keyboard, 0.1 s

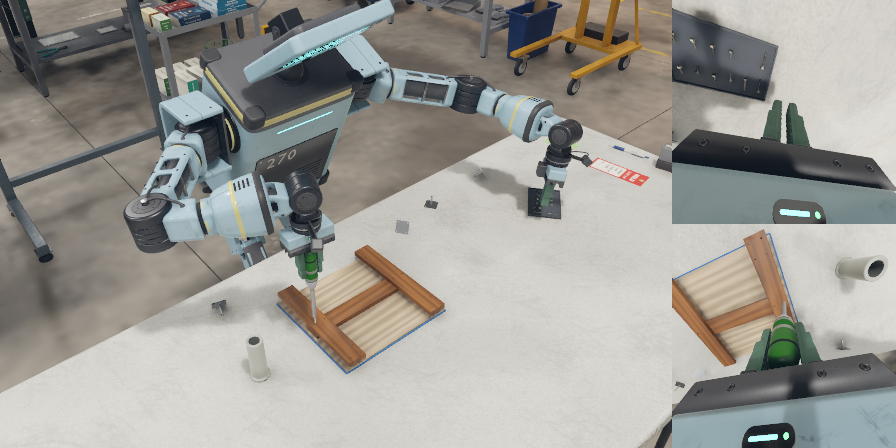R -98 911 1043, 0 100 0, -86 0 -51, 31. L 555 1046 1464, -13 99 -8, -17 -10 -98, 8. Base. Camera 1122, -3 60 80, 100 4 0

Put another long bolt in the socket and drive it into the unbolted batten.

R> x31 L> d15 f7 w10 i1 e1 l3
